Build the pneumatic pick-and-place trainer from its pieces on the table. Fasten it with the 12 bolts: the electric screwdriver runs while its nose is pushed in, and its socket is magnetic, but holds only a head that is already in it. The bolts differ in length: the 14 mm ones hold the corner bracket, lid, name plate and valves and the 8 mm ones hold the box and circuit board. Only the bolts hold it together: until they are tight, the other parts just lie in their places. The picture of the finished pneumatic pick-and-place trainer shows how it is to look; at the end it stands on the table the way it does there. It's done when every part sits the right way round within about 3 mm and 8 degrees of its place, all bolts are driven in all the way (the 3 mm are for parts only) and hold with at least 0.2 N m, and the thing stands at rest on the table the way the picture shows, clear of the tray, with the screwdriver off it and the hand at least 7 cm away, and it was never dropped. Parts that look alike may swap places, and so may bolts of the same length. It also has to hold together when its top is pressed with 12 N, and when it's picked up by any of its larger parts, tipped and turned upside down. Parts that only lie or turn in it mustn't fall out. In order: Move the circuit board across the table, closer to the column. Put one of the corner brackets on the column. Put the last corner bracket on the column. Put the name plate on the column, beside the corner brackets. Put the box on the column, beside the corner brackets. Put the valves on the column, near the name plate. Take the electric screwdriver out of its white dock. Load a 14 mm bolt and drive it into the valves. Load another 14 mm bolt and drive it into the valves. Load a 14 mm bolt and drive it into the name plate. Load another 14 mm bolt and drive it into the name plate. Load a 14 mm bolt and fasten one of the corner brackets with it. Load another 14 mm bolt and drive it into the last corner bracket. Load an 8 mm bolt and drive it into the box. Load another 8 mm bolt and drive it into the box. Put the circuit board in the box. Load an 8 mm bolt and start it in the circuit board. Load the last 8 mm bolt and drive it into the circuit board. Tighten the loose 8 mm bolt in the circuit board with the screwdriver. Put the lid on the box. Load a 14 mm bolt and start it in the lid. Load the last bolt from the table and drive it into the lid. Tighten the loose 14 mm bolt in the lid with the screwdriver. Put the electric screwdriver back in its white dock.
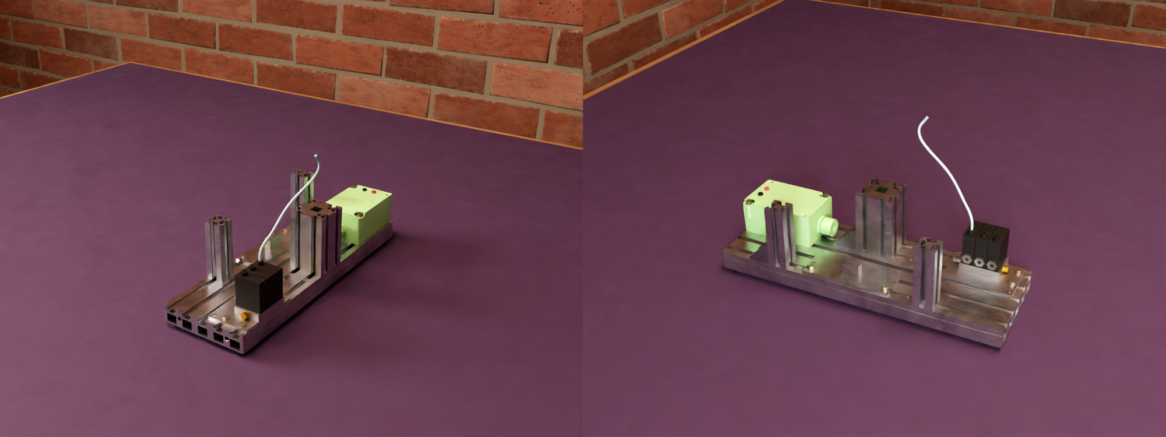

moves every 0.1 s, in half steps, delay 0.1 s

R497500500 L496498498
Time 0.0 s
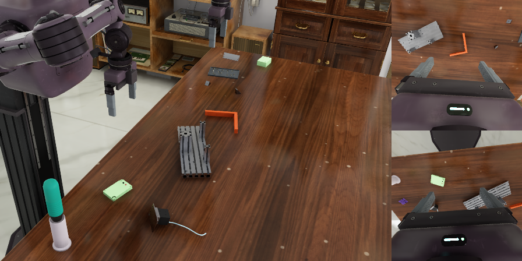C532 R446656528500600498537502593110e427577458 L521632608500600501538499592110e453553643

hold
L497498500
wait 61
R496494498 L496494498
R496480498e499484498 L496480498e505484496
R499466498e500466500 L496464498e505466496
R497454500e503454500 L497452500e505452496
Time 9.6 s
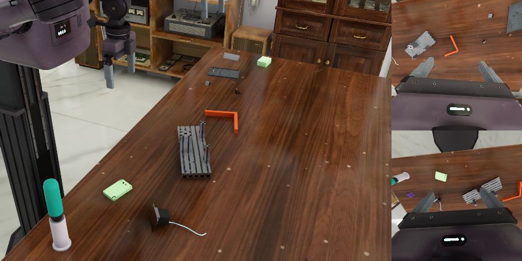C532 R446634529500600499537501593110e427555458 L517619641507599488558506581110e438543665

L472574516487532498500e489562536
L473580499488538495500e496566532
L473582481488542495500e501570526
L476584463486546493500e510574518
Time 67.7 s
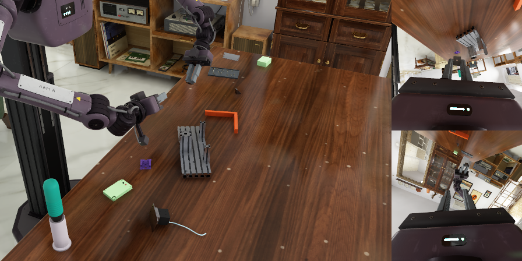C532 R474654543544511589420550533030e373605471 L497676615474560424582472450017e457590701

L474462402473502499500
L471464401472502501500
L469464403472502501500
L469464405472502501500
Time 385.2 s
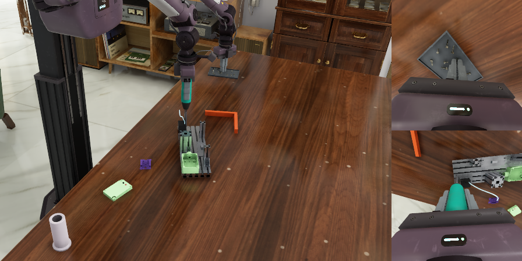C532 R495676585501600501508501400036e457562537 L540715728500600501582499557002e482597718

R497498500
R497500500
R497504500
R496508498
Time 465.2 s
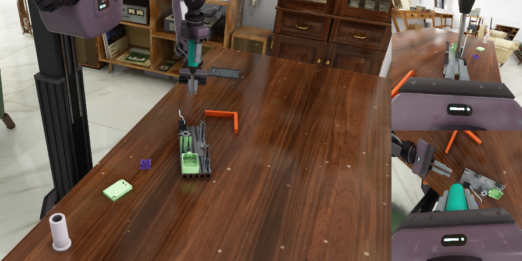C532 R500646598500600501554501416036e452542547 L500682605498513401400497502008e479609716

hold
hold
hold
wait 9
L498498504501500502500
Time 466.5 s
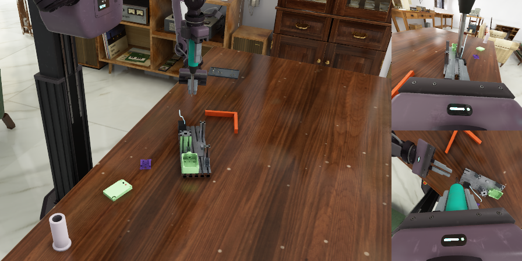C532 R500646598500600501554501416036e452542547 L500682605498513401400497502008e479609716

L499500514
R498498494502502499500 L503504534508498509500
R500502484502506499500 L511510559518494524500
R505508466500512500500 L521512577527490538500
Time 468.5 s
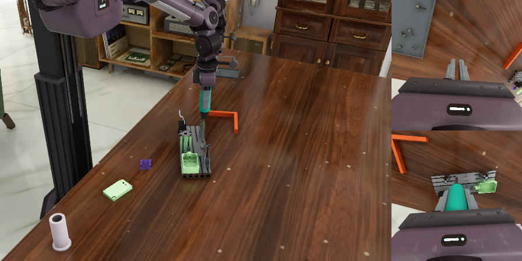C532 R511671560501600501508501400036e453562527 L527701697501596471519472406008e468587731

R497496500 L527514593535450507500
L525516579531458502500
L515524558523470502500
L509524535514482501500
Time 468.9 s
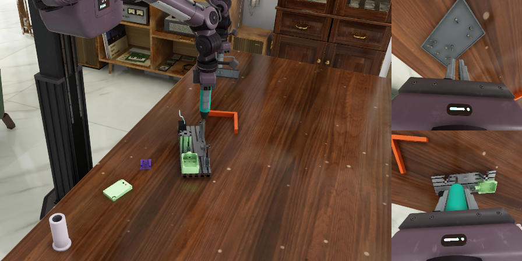C532 R511671560501600501508501400036e453562527 L533705716502600495552495415008e472589728

L503522513
L498516501
L496506498
L497500497502500499500
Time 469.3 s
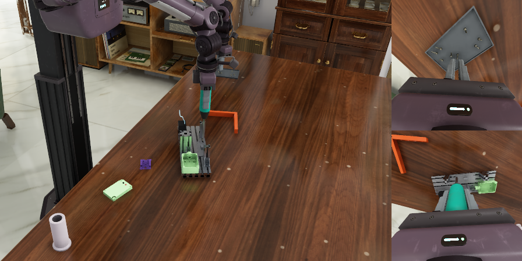C532 R511671560501600501508501400036e453562527 L534709720501600499557499418008e476592725

hold
hold
hold
L497496500
hold
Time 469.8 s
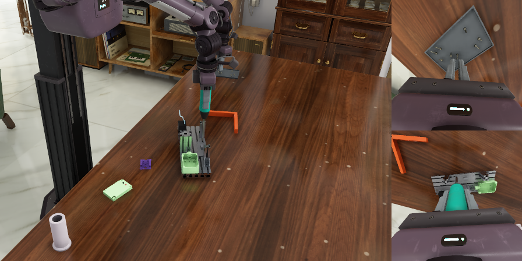C532 R511671560501600501508501400036e453562527 L534709719501600500557499418008e476592725

hold
hold
hold
hold
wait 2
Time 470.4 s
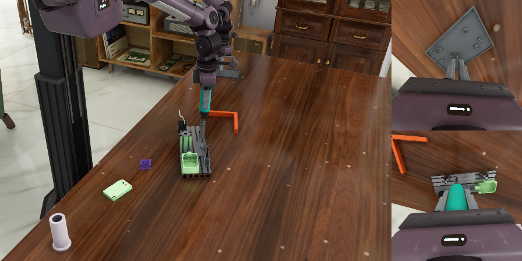C532 R511671560501600501508501400036e453562527 L534709719501600500557499418008e476592725

hold
hold
hold
hold
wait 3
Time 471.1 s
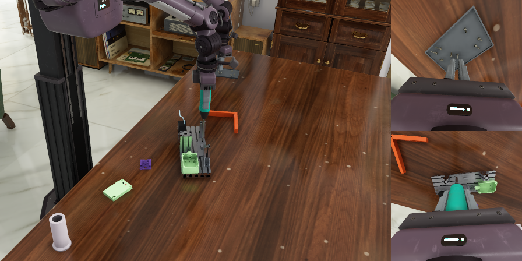C532 R511671560501600501508501400036e453562527 L534709719501600500557499418008e476592725

hold
hold
hold
hold
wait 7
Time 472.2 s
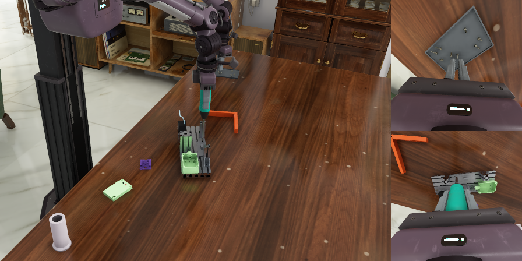C532 R511671560501600501508501400036e453562527 L534709719501600500557499418008e476592725

hold
hold
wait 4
R497498500
R497504500
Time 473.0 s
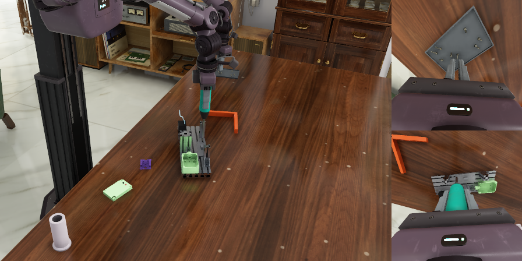C532 R511671560501600501508501400036e453562527 L534709719501600500557499418008e476592725

R498506501
R497504500
R497502500
R496502498
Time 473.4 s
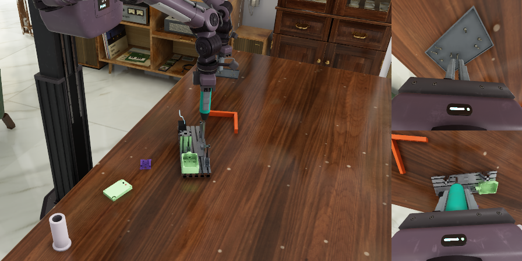C532 R511672561500600501508501400036e454563528 L534709719501600500557499418008e476592725

R496502498
R496504498
R496506498
hold
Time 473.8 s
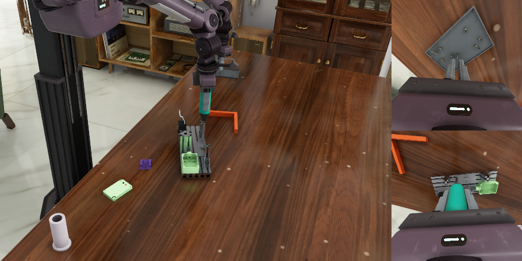C532 R511673561501600501508501400036e454564528 L534709720502600500557499418008e476592725

hold
hold
hold
hold
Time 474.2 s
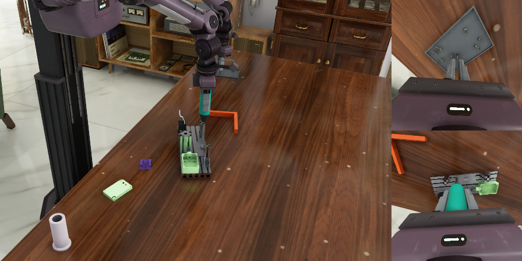C532 R511674560501600501508501400036e454564528 L534709719501600500557499418008e476592725

hold
hold
hold
R497496500
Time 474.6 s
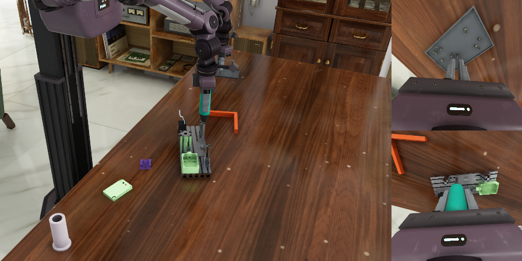C532 R511674560501600501508501400036e454564527 L534709719501600500557499418008e476592725

hold
hold
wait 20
R497498500
R497504500
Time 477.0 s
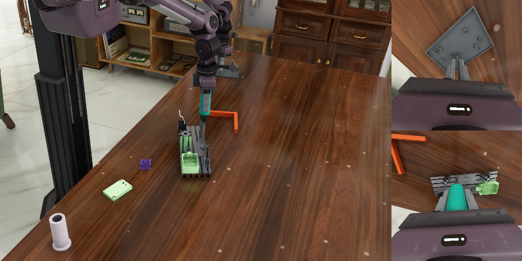C532 R511674561501600501508501400036e454564528 L534709719501600500557499418008e476592725

R498508501
R497506500
R494506500
R494506500
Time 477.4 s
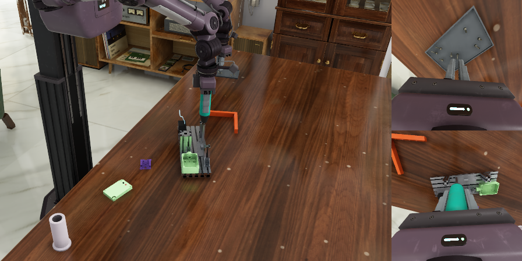C532 R511675561500600500508500400036e455565528 L534709719502600500557499418008e476592725

R496508498
R497508497
hold
R497508500
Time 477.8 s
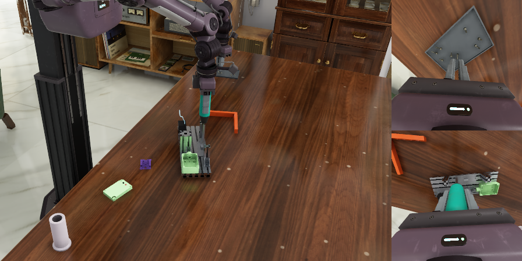C532 R511675560501600500508500400036e455565528 L534709719501600500557499418008e476592725

R497508500
hold
L499498498
R496508501
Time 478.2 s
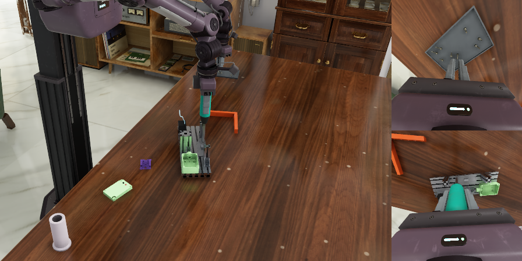C532 R511676560500600500508500400036e455566528 L534709720501600500557499418008e476592725

Re503520497
R496508501
R496508498503500500500
R496508498
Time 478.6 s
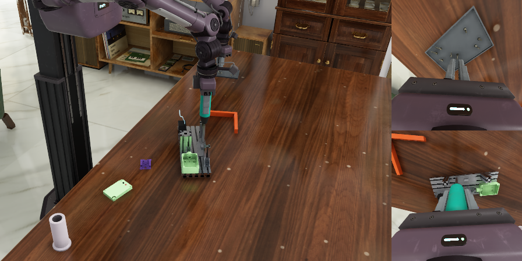C532 R511676561500600500508500400036e455567528 L534709719502600500557499418008e476592725

hold
hold
hold
R494508500
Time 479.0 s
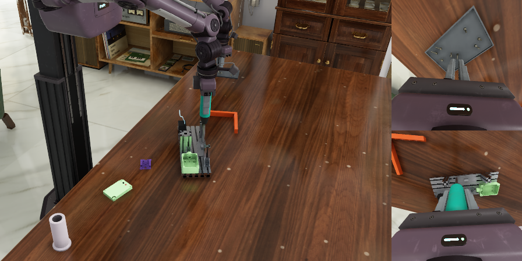C532 R511676561500600500508500400036e455567528 L534709719501600500557499418008e476592725

hold
R494508500
hold
hold
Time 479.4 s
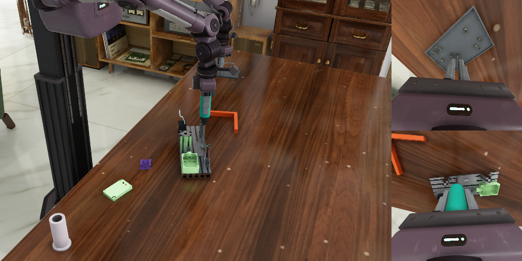C532 R511676561501600500508500400036e455567528 L534709719501600500557499418008e476592725

hold
hold
hold
hold
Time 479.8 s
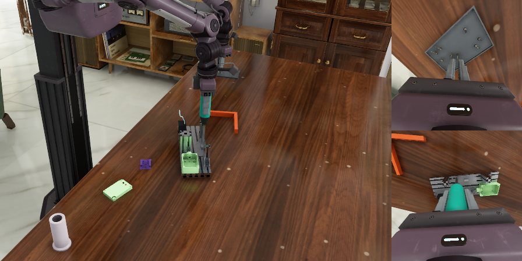C532 R511676561501600500508500400036e455567528 L534709719501600500557499418008e476592725

hold
L496502498500498500500
L493512492500494500500
L492518491500490500500
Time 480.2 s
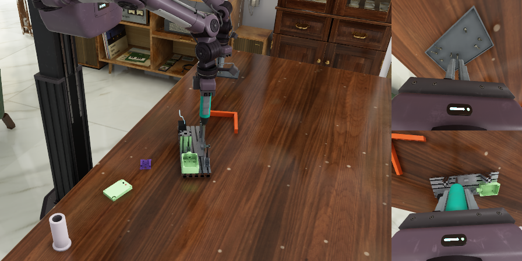C532 R511676561501600500508500400036e455567527 L534710719501600500557499418008e476592725

L492518494500492500500
R494508500 L495514497500494500500
L495510497
L496506498
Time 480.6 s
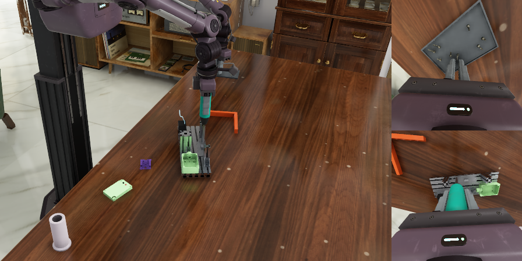C532 R511677561501600500508500400036e455568527 L533714718501600500562499422008e477594723

hold
hold
L499498498500500500503
L499498498500500500503
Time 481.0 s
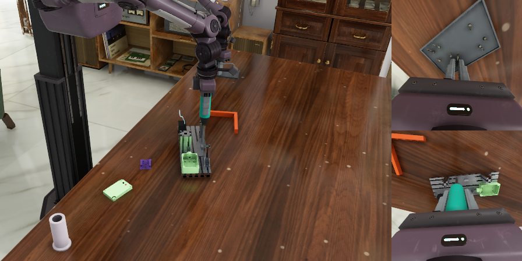C532 R511677561501600500508500400036e455568527 L533715718501600500562499422008e477594723

L499498498500500500503
L497496500500500500503
R494508500 L496496498500500500497
hold
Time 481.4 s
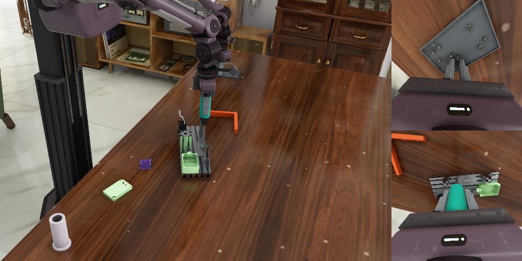C532 R511677561501600500508500400036e455568527 L533715718501600499562499422011e477594723

L499498498
L501498502
L503498503
R494510500 L504498505
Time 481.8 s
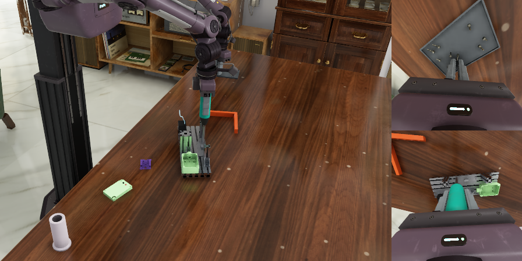C532 R511677560501600500509500400036e455568528 L533715718501600499562499422006e477594723

R494508500 L504498505
L504498505
L503498503
L501498502
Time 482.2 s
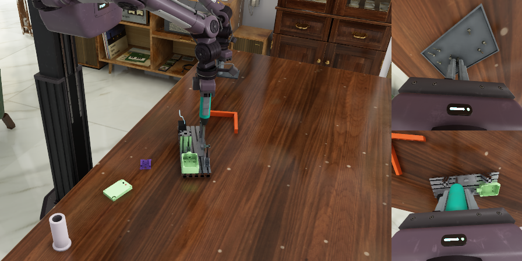C532 R511677560501600500508500400036e455568527 L534715720501600499562499422006e478595722

R496508501 L500498500
L499500498
R494508500 L499502498
L499502498
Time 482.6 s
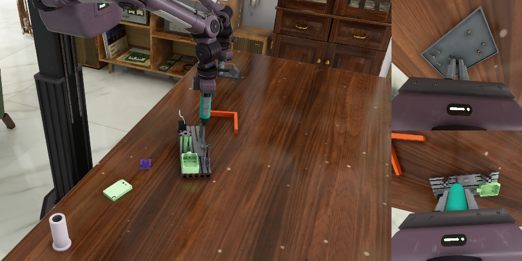C532 R511677561500600500508500400036e455568528 L535715720501600499562499422006e478595722

hold
hold
R496510501 L497500500500500500494
hold
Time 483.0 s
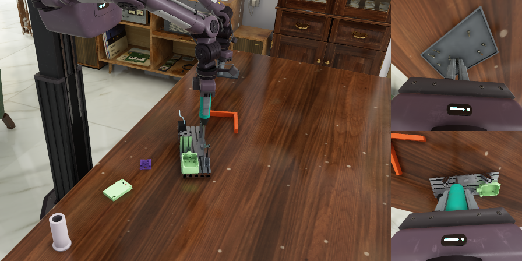C532 R511677560501600501508501400036e455568528 L535715720501600500562499422006e479596721

hold
hold
hold
hold
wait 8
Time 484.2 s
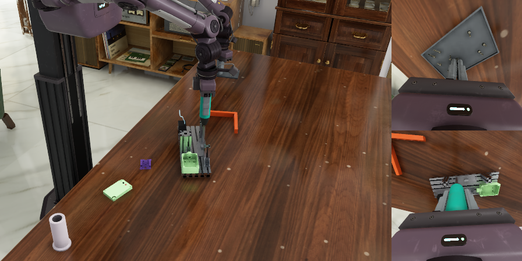C532 R511677561500600500508500400036e455568528 L535715720501600500563499422002e478596722

hold
hold
hold
hold
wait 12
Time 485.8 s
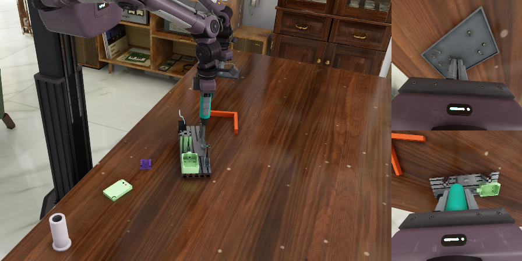C532 R511677561500600500508500400036e455568528 L535715720501600500563499422002e478596722

hold
hold
hold
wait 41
R496506501 L499494496
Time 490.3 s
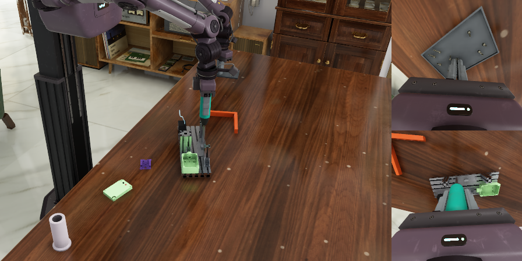C532 R511677561500600500508500400036e455568528 L535715720501600500563499422002e478596722

R496496501 L499482496
R496482501 L494470487496506498500
R494470500 L487466464487518498500
R493452501502502499500 L478468437479532497500
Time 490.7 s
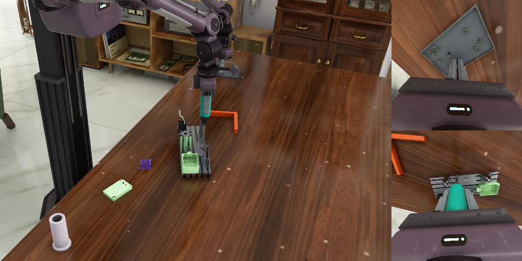C532 R511675561500600500508500400036e455567527 L535711717501600497559497420002e477594724

R493438504 L470472413469546495500
R490434522500510500500 L465476398464556492500
R482436550500522500500 L463480392461558489500
R476446573500528500500 L464480391462556483500
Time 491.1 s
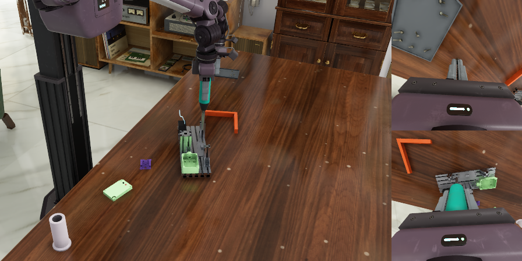C532 R509662564501600501502501400036e452561526 L528706698501596474526474407002e472590728

R474458586500534500500 L466478392461554479500
R470464591501536502500 L466476392459554474500
R469462590501536502500 L464478394461552470500
R472462582500534500500e513480552 L463480392461548467500
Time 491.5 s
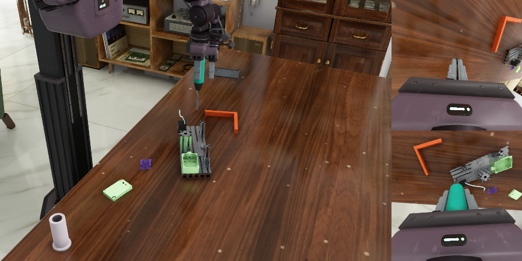C532 R504653584501600501476501403036e454558532 L521701674500584446481447417002e468589730

R476464568500528500500 L463480392460546463500e510508494
R482470550500520500500e507484539 L463478392459544459500
R488480532500514500500e503484529 L467474391459540456500
R493488514500508500500 L464478394462536456500
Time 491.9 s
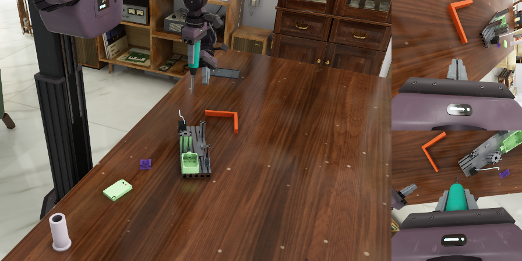C532 R500646598501600501458501409036e456554540 L514696650499565424439439449002e469590730

R494494502 L465478395461532452500
L465478398461528449500
L462478398460526447500
L461478396462522446500
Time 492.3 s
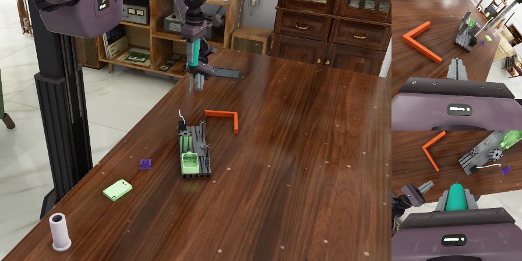C532 R499646599501600501456501410036e456553542 L506692627498541409411458483002e474597725

L464476397463516445500
L469476405466510451500
L476480420473506462500
L486484441485504476500
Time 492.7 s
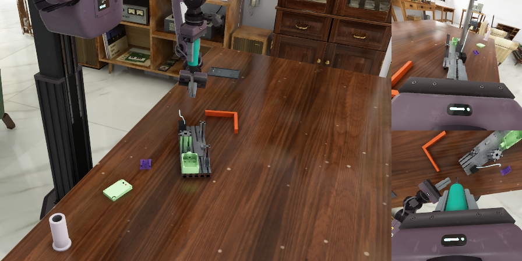C532 R499646599501600501456501410036e456553542 L500687605498515401400494501002e478609716

L493490461494502490500
L496494480
L496496493
hold
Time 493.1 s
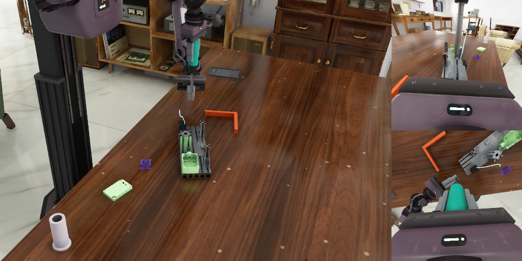C532 R499646599501600501456501410036e456553542 L499685598498510401400501502002e480614711

hold
hold
hold
hold
hold
R497496500
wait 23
L499496498
L502490499
L503486500
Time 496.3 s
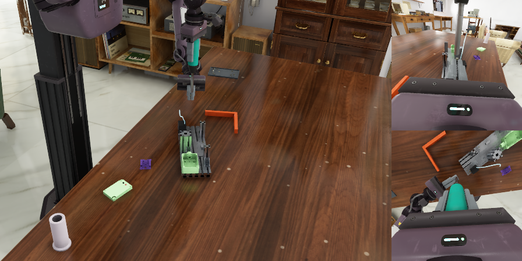C532 R500646599501600501456501410036e456553542 L499685598498511401400501502002e480614711

L501486502
L498488501
L497490500
L497492500
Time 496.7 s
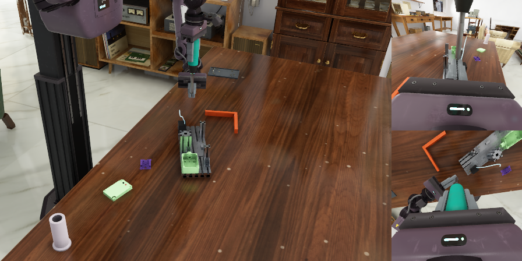C532 R500646599501600501456501410036e456553542 L500682598498511401400501502002e480612712

L499494498
hold
hold
hold
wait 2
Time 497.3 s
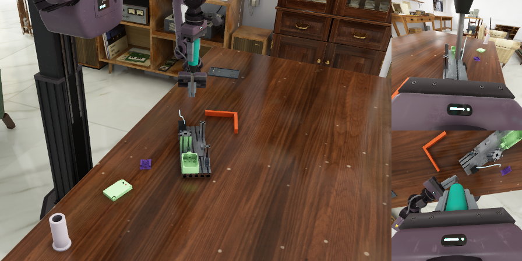C532 R500645599501600501456501410036e456553542 L500682598498511401400501502002e480612712

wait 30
R496500498
R495500497 L497496500
R495500497501486502500
R494500500500468500500 L497494500
R494500500498460501500
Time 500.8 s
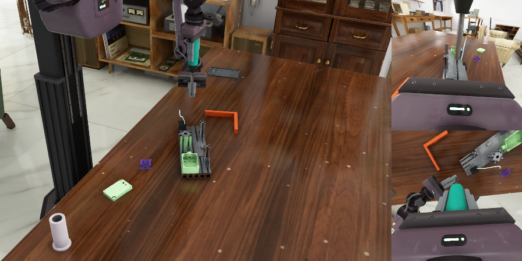C532 R500645599501600501463502407036e456553542 L499682598498511401400501502002e480612712

R494500500498458501500e499486514
R494500500498458501500
R494500500498458501500
R494500500501458502500
